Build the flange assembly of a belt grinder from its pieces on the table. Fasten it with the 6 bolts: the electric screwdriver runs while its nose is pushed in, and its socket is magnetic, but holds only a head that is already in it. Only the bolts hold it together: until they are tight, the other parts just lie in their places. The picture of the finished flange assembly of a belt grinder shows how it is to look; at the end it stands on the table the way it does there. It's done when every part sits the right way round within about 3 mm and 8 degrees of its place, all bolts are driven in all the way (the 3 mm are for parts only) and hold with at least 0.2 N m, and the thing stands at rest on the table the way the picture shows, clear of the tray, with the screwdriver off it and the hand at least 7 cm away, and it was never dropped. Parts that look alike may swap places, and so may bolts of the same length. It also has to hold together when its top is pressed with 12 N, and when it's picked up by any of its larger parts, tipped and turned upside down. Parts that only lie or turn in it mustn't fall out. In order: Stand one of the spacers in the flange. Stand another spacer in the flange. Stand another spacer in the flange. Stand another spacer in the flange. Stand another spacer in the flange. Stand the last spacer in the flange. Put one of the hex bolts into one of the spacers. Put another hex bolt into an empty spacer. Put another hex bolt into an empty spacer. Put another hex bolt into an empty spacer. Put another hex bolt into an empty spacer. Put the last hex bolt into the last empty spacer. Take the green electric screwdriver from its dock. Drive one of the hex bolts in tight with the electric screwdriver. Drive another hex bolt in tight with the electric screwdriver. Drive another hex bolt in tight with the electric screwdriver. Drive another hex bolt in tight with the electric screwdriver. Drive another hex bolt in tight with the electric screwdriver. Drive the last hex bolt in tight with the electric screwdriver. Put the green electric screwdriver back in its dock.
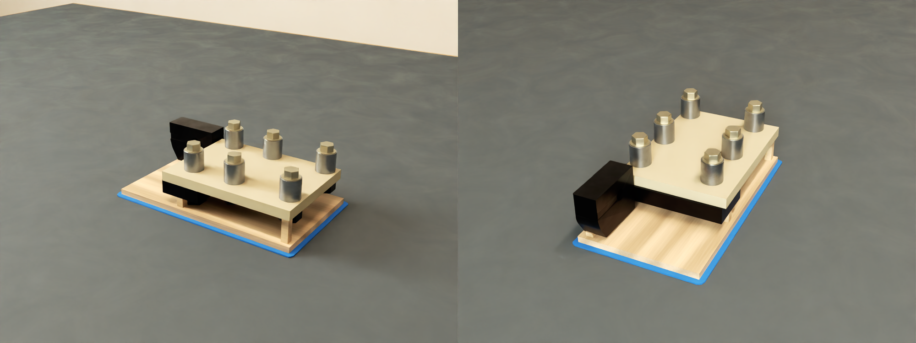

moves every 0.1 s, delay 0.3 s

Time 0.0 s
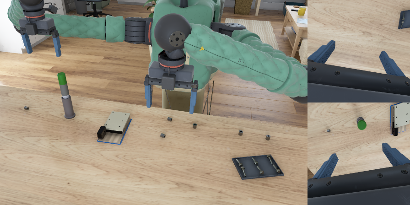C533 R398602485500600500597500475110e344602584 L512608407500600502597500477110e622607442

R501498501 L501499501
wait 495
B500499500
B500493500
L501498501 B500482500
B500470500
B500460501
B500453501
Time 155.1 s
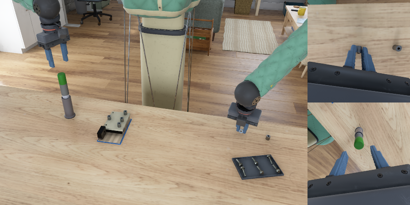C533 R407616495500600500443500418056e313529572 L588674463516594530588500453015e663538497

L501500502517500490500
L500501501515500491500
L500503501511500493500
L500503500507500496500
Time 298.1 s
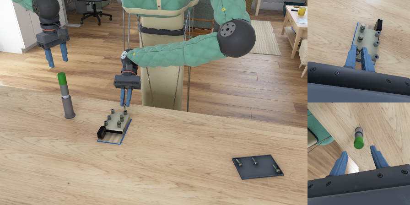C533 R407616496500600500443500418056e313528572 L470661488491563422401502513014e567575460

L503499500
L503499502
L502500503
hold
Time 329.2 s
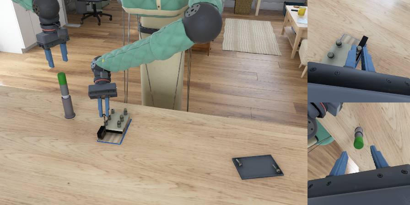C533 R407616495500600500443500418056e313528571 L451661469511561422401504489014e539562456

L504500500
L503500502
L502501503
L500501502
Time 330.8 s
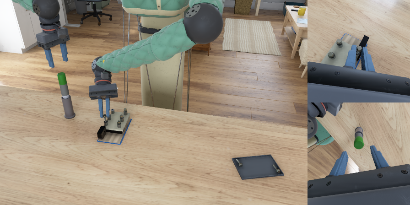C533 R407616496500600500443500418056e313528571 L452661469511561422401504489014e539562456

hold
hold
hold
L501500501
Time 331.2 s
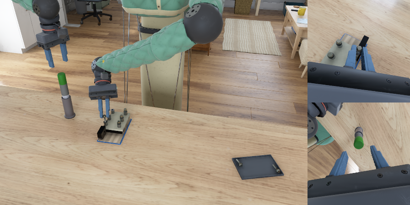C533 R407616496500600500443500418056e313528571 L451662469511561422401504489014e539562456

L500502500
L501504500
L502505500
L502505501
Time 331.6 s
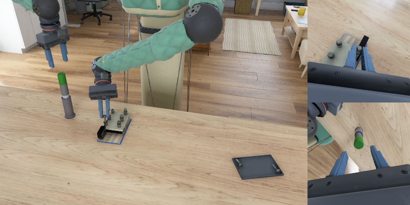C533 R407616496500600500443500418056e313528571 L451662469511561422401504489014e539562456

L501504501
L501503501
L501503501
hold
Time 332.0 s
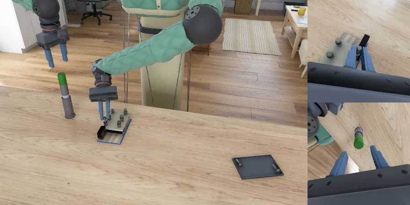C533 R407616496500600500443500418056e313528571 L452664469511561422401504489014e539564457

hold
hold
hold
hold
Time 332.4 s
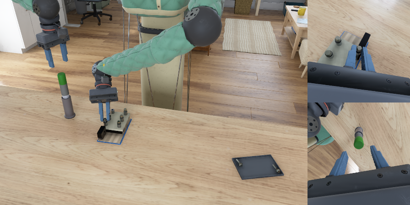C533 R407616496500600500443500418056e313528571 L452666469511561422401504489014e539565457

L501499501
hold
hold
hold
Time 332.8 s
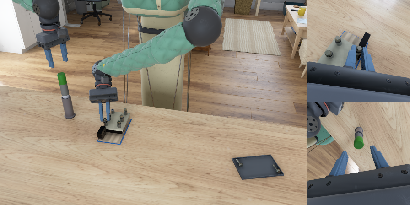C533 R407616496500600500443500418056e313528571 L452666469511561422401504489014e539565457

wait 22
L501499500501499500515
L501499500501499500508
L501499501500500501500
hold
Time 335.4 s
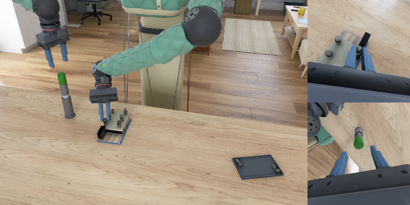C533 R407616496500600500443500418056e313528571 L452666469511561422401504489014e539565457

hold
hold
L501497501
L501494502
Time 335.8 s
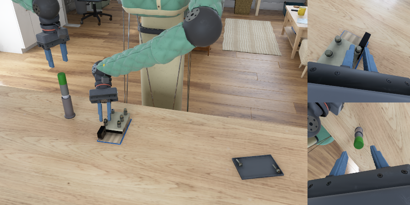C533 R407616495500600500443500418056e313528571 L452666469511562422401503488022e539565457

L502490502e498494498
L507487502502500500500
L514485500505500500500
L527485495509499501500
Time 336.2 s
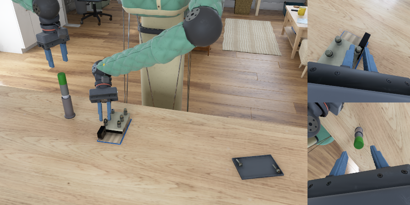C533 R407616496500600500443500418056e313528571 L451665469511562422401503488022e539565457

L538487489512499502500
L547492483515499502500
L551495480516499502500e567477494
L553496478517498502500
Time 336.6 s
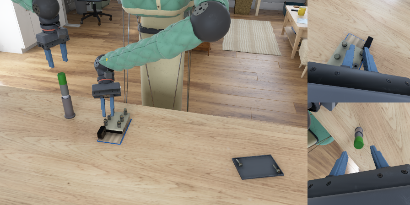C533 R407616496500600500443500418056e313528571 L457660469511567427401503488022e547559454

L554496478517498502500
L555497478518499503500
L555500481517499503500e565478510
L555501480517499502500
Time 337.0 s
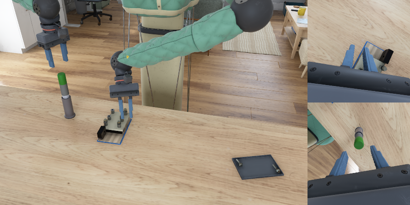C533 R407616495500600500443500418056e313528572 L477657461510582444401503487022e575550452

L554502480517499502500
L553500478518499503500
L553500478518499503500
L552498478517499503500
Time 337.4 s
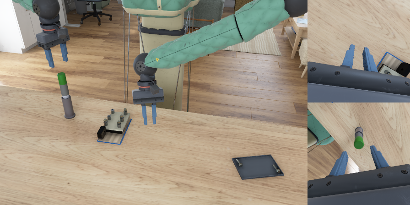C533 R407616496500600500443500418056e313528572 L500657453507594466401503486022e604541456

L552498479517499502500e532488516
L553499480517499502500
L553500479517499503500
L553504479517499503500
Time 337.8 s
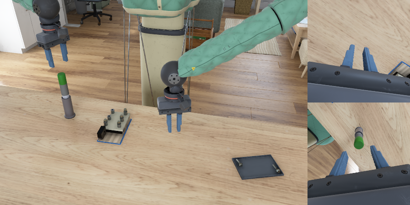C533 R407616496500600500443500418056e313528572 L521657443503599490401502485022e625534465

L554505478517499502500e512507508
L553509477517499502500
L549511478516500503500
L547514480516500503500e492519498
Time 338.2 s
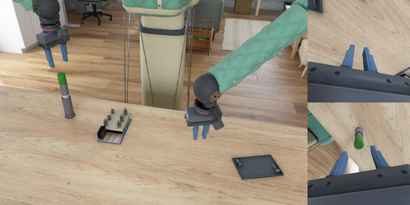C533 R407616496500600500443500418056e313528572 L543657434499599515401501484022e638532473

L543516483514500502500
L533513487511500501500
L525509492509499501500
L515504496
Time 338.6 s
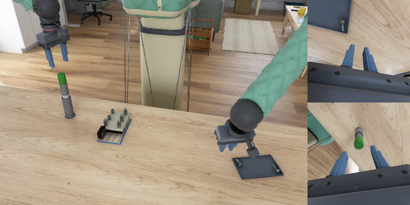C533 R407616495500600500443500418056e313528572 L565662424494592538401501484022e641537475

L507501500502500500500
L502499501
hold
hold
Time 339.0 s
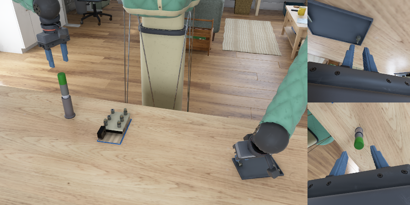C533 R407616495500600500443500418056e313528572 L576667420492586550402501483022e639543475

hold
hold
L500498501
hold
hold
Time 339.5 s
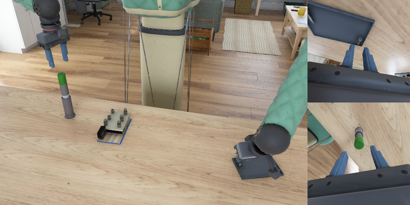C533 R407616495500600500443500418056e313528572 L576667420492586550401501483022e638543475

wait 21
L500499501500500500496
L500503502e489505494
L500509504
L500513505
L500515506
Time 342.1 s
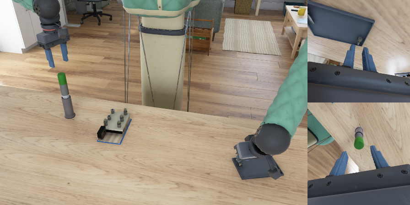C533 R407616495500600500443500418056e313528572 L576667420492586550401501483018e638543475

L501510504499496500500
L503505503499492500500
L505502504500488500500e501505502
L505500504500487500500
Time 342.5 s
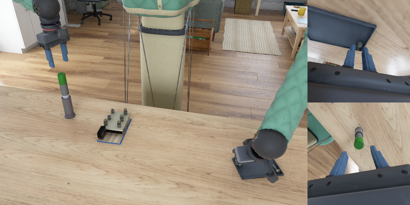C533 R407616495500600500443500418056e313528572 L576673421492586550401501483018e637546474

L504499502500489500500
L503500501500492500500
L501501501
hold
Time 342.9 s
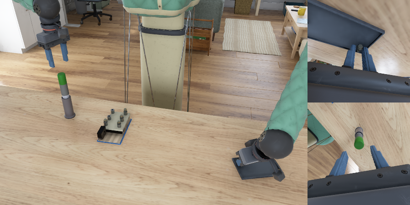C533 R407616495500600500443500418056e313528572 L578674422484586548406501467018e640546477

hold
L500498501500500500493
hold
L500498501500500500493
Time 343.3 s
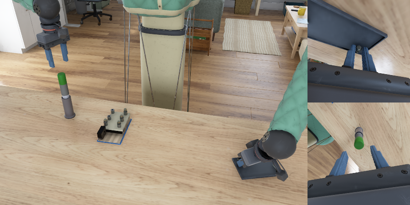C533 R407616495500600500443500418056e313528572 L578675422482586547407501462018e641547478

L500499501499500500495
hold
L500498501500500500495
hold
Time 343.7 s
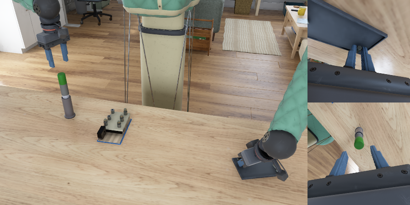C533 R407616495500600500443500418056e313528572 L578675422482586547407501462014e641547478

hold
hold
hold
hold
hold
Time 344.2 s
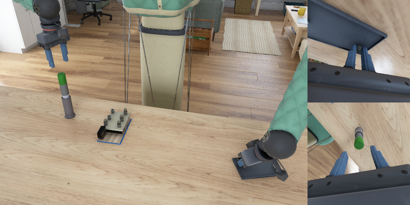C533 R407616495500600500443500418056e313528572 L578675422482586547407501462014e641547478

hold
L500499501
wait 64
L500498501
L500495501
L500491502
L496485503498500499500
L489480506496500498500e501488497
L479477510493500497500
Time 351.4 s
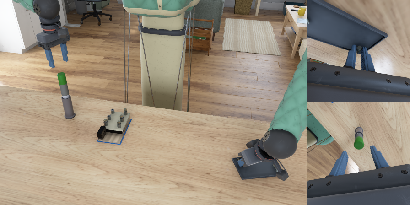C533 R407616495500600500443500418056e313528572 L579674422482586547407501462014e641547478

L470476515491500496500
L461476518489500496500e498483496
L455476521487500495500
L454477521487500495500
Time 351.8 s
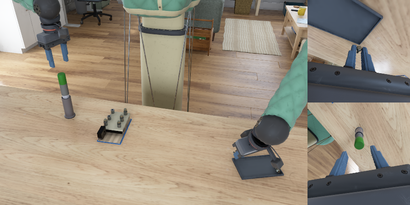C533 R407616495500600500443500418056e313528572 L573667425485590541408501462014e645541479

L456480521487500495500e486487487
L456482520486500495500
L454485521486500494500
L452490524486500494500e468496477
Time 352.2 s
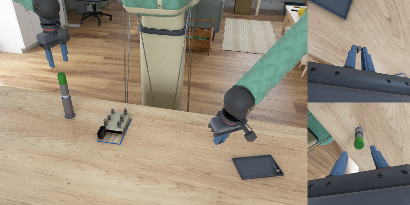C533 R407616496500600500443500418056e313528572 L555658433492597524408501462014e645533479

L449492525485500494500
L451494524485500494500
L449495525484500494500
L452496523484501494500e446509472
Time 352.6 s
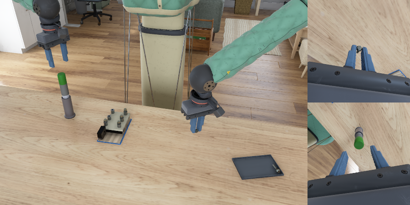C533 R407616495500600500443500418056e313528572 L535654442500600504408502462014e638529472

L453497523485501494500
L454498524485500494500
L451497525485500494500
L452497525485500494500
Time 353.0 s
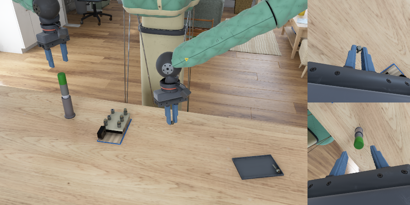C533 R407616496500600500443500418056e313528572 L514653451509598481407501462014e620530462

L453496524485500494500e423516485
L453496524485500494500
L451497525485501494500
L452499524485501494500
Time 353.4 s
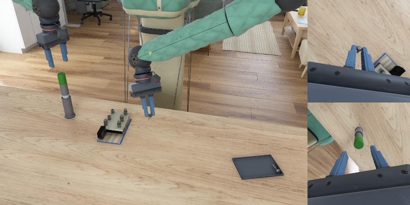C533 R407616496500600500443500418056e313529572 L494652461518591461408502462014e593537452

L455499522485500494500
L458500522485500494500e425518510
L463500520486500495500
L469501517489501496500
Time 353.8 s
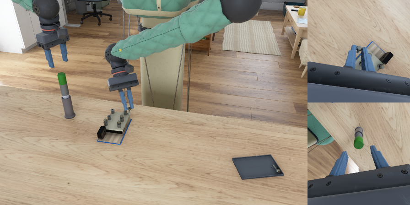C533 R407616496500600500443500418056e313529572 L473652470525578443407502462014e561544449

L477503512492500497500
L486501506
L494501503498500500500
L499500501
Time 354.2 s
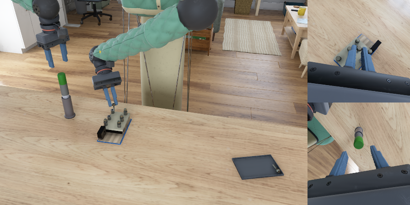C533 R407616496500600500443500418056e313528571 L458653477530565430408502462014e534551454

hold
hold
L501498501
hold
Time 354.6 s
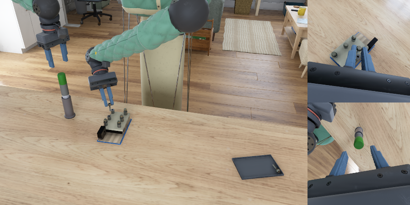C533 R407616495500600500443500418056e313528571 L455654478531563428408501462014e528553456

hold
hold
hold
hold
hold
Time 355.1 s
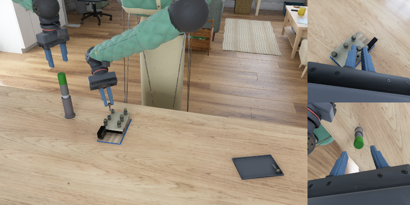C533 R407616496500600500443500418056e313528571 L455653479531563428408501462014e528553456

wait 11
L501499501
L500502501
L499506501
L498509501
L497511501
L497510502
L498507502
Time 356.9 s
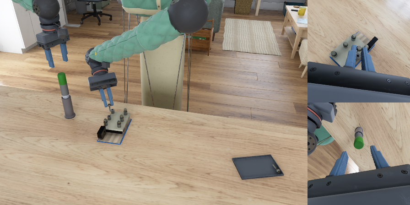C533 R407616496500600500443500418056e313528571 L455655479531563428408501462014e528554456

L499503501
L500502501
L500501502
hold
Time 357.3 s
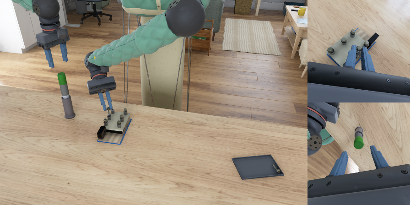C533 R407616495500600500443500418056e313528571 L453659479531563428408501462014e526557457

hold
L501499499
hold
L503499499
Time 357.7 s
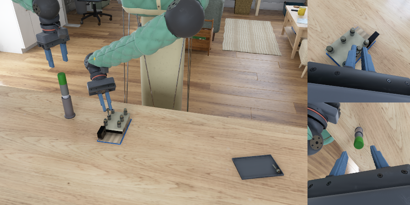C533 R407616496500600500443500418056e313528571 L453660479531563428408501462014e526558458

hold
L503499502
L501499503
L500500503
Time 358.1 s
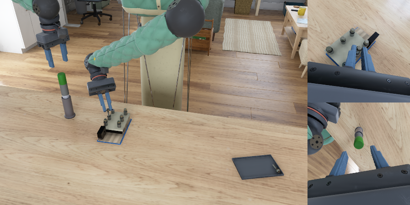C533 R407616496500600500443500418056e313528571 L453660479531563428408501462014e526558458

L499500501
L500499499
Le496497500
L501499499
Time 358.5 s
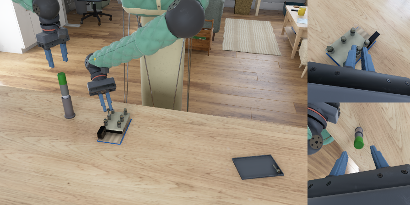C533 R407616496500600500443500418056e313528571 L453661479531563428408501462014e526558458

L501499500
L502500501
hold
hold
